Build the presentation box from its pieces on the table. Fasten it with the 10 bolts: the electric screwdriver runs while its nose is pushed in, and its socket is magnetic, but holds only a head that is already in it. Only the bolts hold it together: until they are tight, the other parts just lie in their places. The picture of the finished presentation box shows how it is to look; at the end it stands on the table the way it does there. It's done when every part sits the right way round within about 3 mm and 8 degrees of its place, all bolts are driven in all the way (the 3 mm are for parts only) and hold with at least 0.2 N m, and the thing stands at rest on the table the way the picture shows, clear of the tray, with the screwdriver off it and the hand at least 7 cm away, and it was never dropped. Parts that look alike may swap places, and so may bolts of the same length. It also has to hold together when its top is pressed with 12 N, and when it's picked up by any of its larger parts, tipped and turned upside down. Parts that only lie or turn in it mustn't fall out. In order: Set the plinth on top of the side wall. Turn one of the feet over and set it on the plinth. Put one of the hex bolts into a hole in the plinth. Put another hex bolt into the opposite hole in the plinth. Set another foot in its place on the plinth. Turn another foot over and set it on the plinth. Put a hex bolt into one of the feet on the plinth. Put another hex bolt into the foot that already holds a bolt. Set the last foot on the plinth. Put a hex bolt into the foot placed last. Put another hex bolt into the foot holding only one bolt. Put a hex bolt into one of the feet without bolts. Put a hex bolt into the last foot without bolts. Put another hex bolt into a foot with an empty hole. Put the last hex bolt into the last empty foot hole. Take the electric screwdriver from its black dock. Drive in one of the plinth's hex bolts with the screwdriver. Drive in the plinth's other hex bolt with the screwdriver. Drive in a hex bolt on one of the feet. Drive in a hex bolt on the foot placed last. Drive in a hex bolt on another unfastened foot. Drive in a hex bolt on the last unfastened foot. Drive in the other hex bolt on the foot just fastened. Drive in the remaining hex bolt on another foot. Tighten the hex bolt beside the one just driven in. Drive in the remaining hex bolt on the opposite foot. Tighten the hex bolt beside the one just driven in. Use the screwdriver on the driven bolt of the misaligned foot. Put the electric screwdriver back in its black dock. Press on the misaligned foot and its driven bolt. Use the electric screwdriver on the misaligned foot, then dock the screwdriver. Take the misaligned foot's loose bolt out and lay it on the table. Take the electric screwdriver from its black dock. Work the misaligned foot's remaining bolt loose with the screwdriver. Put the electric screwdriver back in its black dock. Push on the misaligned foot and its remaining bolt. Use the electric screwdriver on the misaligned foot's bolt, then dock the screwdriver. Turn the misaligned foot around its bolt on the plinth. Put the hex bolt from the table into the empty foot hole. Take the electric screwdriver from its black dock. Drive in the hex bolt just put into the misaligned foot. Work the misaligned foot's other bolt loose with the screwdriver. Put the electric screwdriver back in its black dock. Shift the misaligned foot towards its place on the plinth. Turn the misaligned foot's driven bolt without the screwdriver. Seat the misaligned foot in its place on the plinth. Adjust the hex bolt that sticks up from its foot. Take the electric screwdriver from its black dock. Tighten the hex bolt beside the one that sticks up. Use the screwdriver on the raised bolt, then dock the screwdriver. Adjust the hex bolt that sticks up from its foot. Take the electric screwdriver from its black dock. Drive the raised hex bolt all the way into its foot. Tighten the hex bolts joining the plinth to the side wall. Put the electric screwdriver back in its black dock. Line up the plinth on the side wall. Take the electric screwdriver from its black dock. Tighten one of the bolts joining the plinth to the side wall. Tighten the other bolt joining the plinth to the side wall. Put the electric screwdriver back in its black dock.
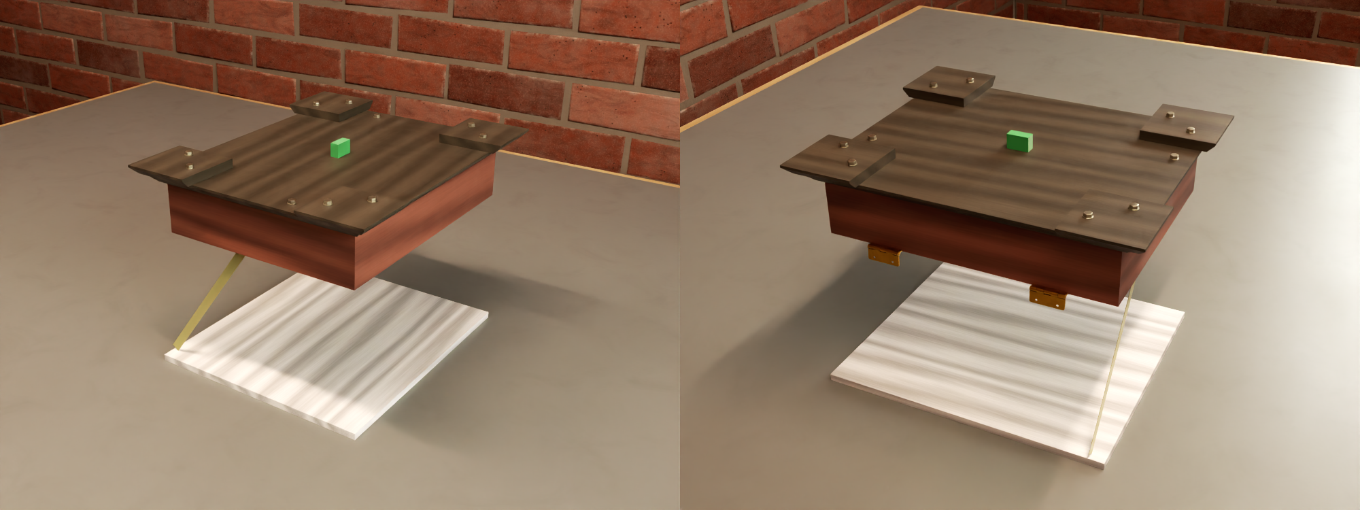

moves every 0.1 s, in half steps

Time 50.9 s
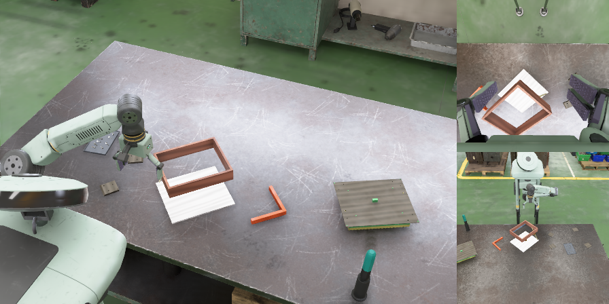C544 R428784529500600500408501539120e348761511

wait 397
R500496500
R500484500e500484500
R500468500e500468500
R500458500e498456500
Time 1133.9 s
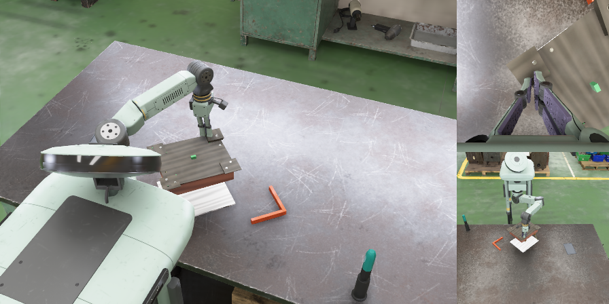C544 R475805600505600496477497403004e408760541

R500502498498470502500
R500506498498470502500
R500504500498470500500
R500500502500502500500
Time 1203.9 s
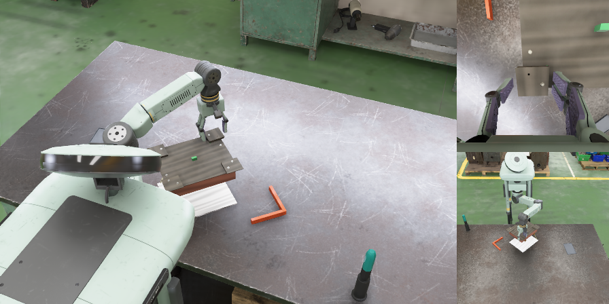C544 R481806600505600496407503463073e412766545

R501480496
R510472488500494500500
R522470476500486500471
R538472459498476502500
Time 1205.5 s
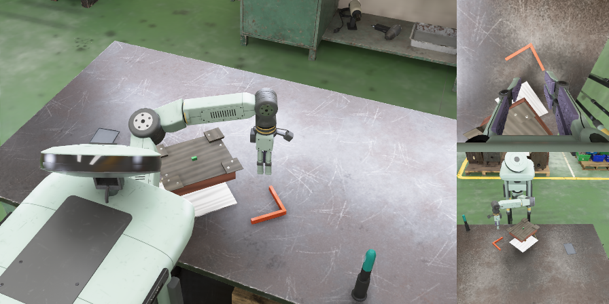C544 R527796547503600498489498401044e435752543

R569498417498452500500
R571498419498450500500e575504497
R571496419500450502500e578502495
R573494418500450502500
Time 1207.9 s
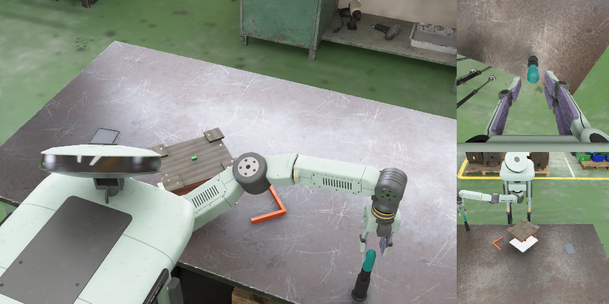C544 R597795466500600500600500499044e513752495

hold
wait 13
R500502500
R500508500
R500520500
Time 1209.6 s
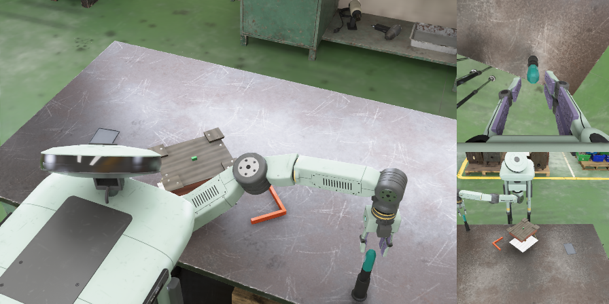C544 R597795466500600500600500499044e513752495

R500532500
R500544500
R500552502
R500560502
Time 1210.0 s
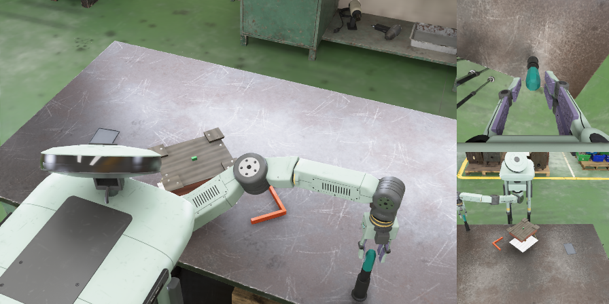C544 R597804466500600500600500499044e513755498

R500564500
R500564500
R500558500
R500548500
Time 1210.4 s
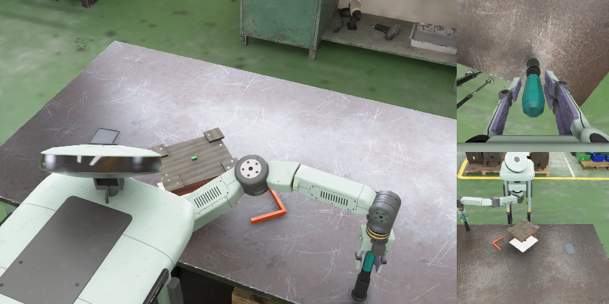C544 R597815466500600500600500499044e513760501

R500534500
R500524500
R500514500
R500506500
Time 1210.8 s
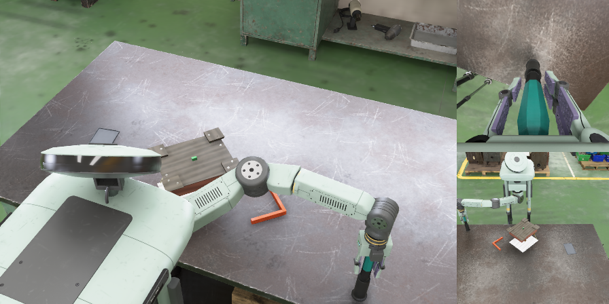C544 R597822466500600500600500499044e514763502

hold
R500500500500500500460
R500500500500500500460
R500500500500500500460
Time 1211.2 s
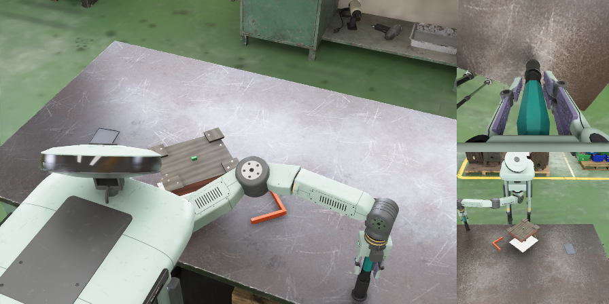C544 R597822466500600500600500499036e514763502

R500500500500500500464
hold
hold
hold
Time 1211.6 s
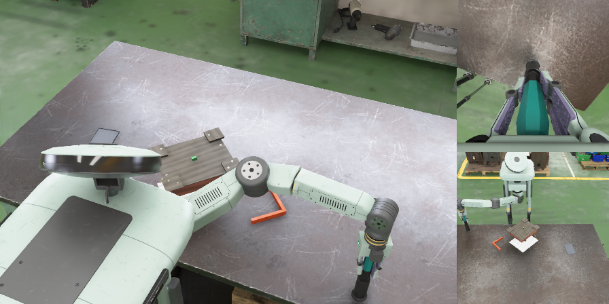C544 R597822466500600500600500499027e514763502

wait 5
R500496500
R500486500
R500468500
R500450500
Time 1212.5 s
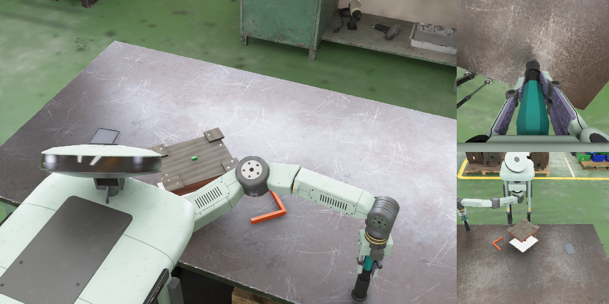C544 R597820466500600500600500499027e513762502

R500436500
R500432500
R500430500
R500432500500498500500
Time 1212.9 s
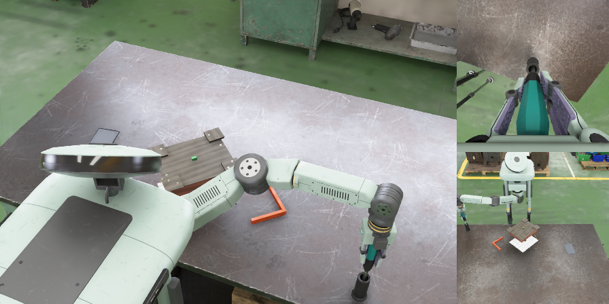C544 R597807466500600500600500499027e513756499

R493436509500492500500
R481444521500480500500
R462456541500466500500
R445470560500454500500e452482565
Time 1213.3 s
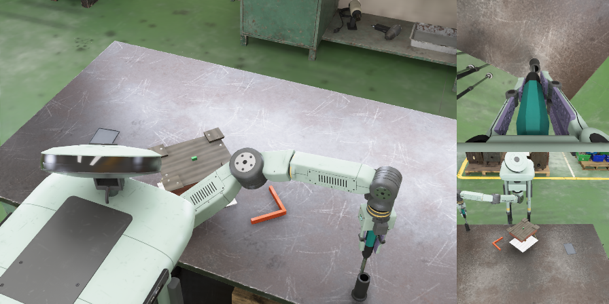C544 R593796470500600500599500512027e509750501

R434478576500452500500e441492581
R429482583500456502500
R427484582500464502500
R423482582500468502500e427500573
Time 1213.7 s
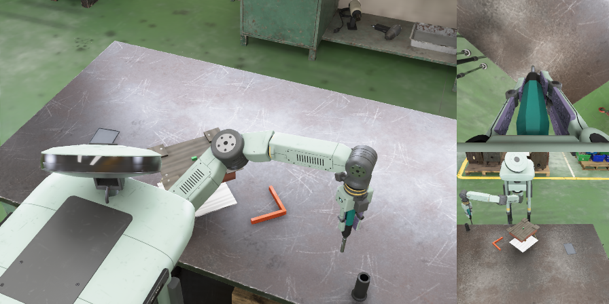C544 R579792486500600500591500542027e495747516

R423482584498472502500
R425484586498474502500
R425486584500474502500e419494548
R426484580500476500500
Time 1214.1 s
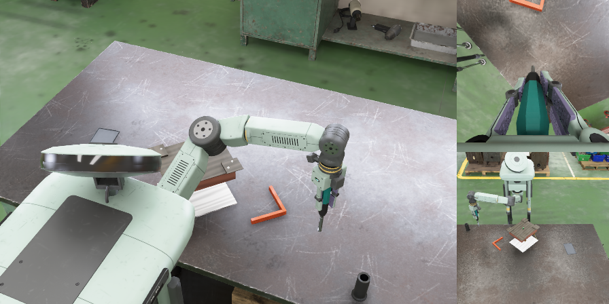C544 R564788504500600500581500558027e479747529

R425484582500476500500
R425482584500478502500
R425482584500478502500
R427482584500478502500
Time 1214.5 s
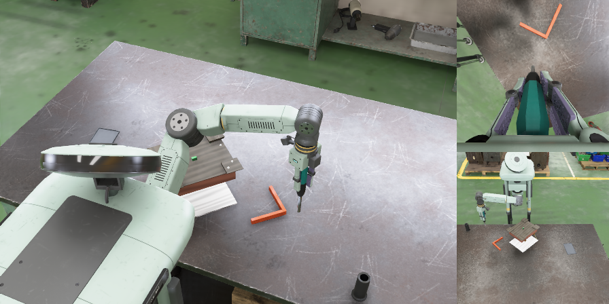C544 R549785521500600500571500571027e462745536

R427484582500478500500
R429484581500478500500
R427480582500478502500e433502512
R428474579500480502500
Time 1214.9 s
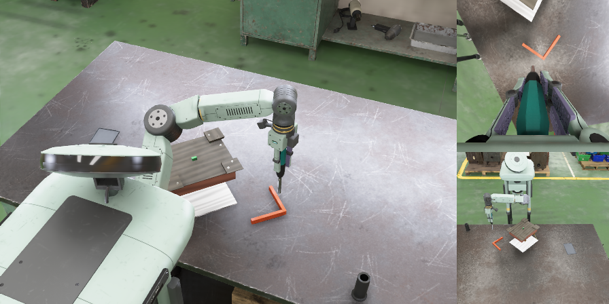C544 R536782536501600500560500580027e447745539

R426470580500480502500
R428466579500478500500
R428466579500478500500
R428468579500478500500
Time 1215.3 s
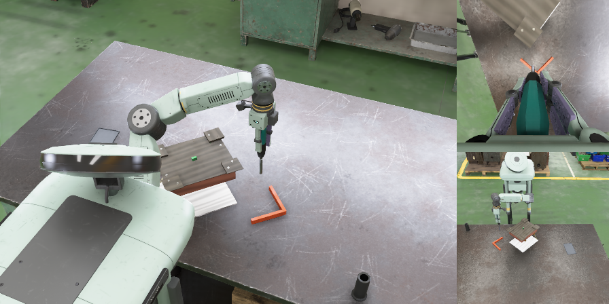C544 R521776552501600500547500588027e435744539

R426472580500476502500
R427478582500476502500
R427486582500474502500
R427494584502472500500
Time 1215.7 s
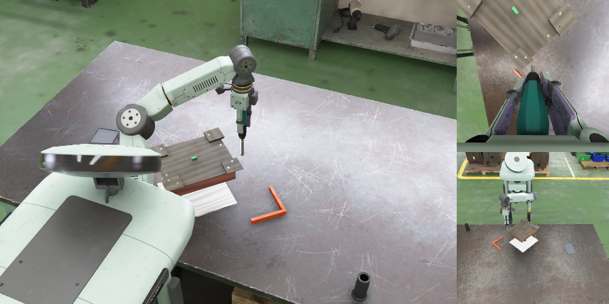C544 R504771572500600499529501596027e427743538

R427498584502468500500e474510500
R427500584502464500500
R430502579500460500500
R436500574500454502500
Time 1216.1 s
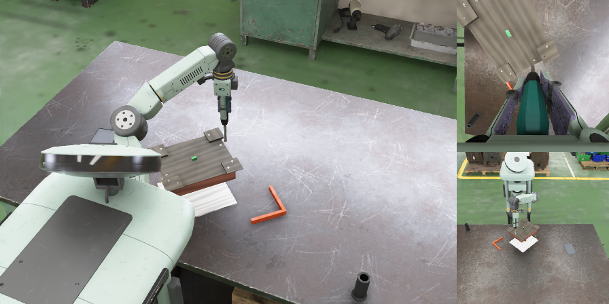C544 R491771587501600500508500600027e423744538

R444498562500450502500
R459496546502452502500
R471496531502460500500
R483496519502472500500
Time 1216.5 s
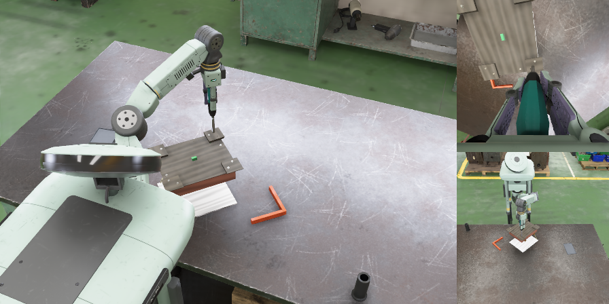C544 R481771599500600499475501597027e423744538

R491496510500484500500
hold
R500498500500498500500
hold
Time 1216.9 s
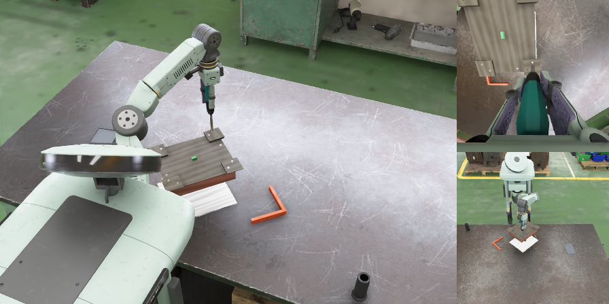C544 R479771601500600500465501594027e424744538

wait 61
R498500498
R495502497
R491504495
R489506494
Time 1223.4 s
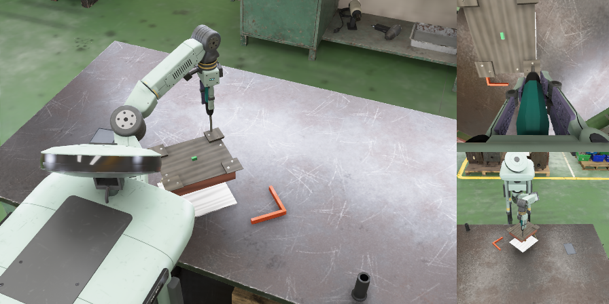C544 R478772600500600500465500594027e422744538

R491508493
R493508495
R496508499
R498506500
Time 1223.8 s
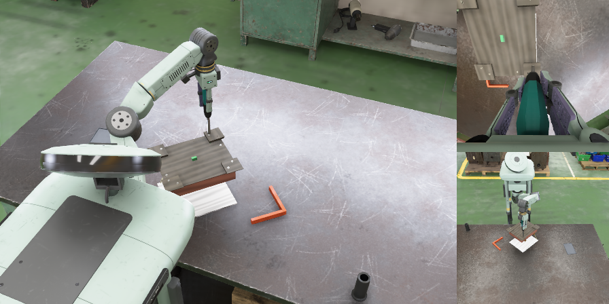C544 R477774599500600500465500594027e419745537

R500506500
R500504500
hold
R500502500
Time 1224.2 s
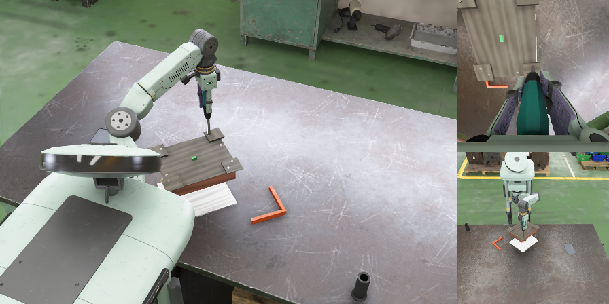C544 R476775599500600499465501594027e419745538

hold
hold
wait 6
R500502500500502500500
R500502500500518500500
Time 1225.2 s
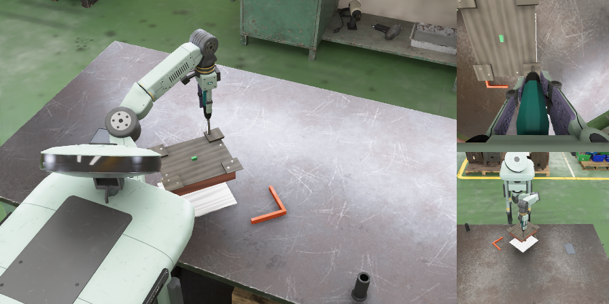C544 R476775599500600500465500594027e419745538

R500504500500536500500
R500504500500546500500
R500502498500548500500
R500502498500550500500
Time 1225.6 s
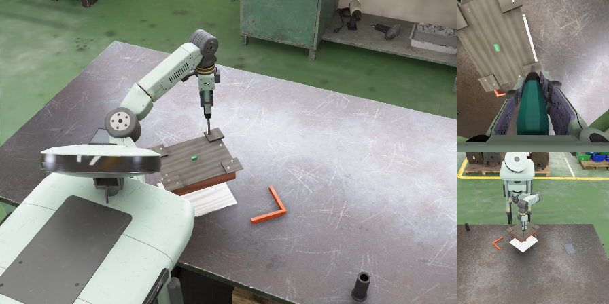C544 R476775599500600500493500600027e418746538

R498502500498550500500
R498502500498550500500
R498502500498548500500
R500502502500548500500
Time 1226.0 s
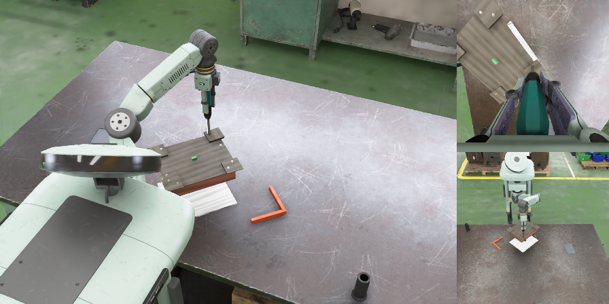C544 R476775599500600500528500596027e418747539

R500502502498548500500
R502502502500550502500
R502502500500550500500
R502498500500550500500
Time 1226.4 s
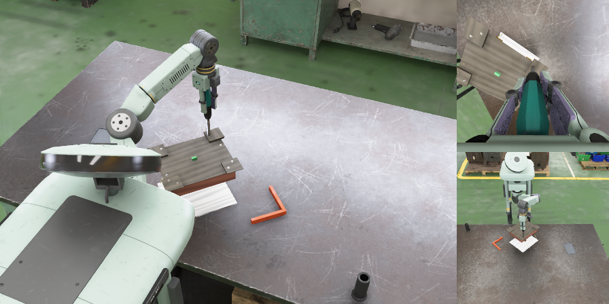C544 R477775599500600500559500581027e419749539

R500498500500548500500
R500498498500532500500
hold
hold
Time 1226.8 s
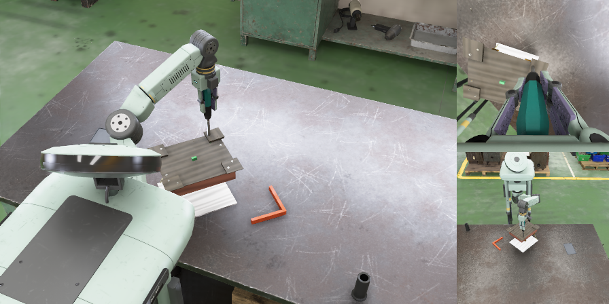C544 R477775599500600500576500565027e418749540

hold
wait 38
R500500500
R500510500
R500518500
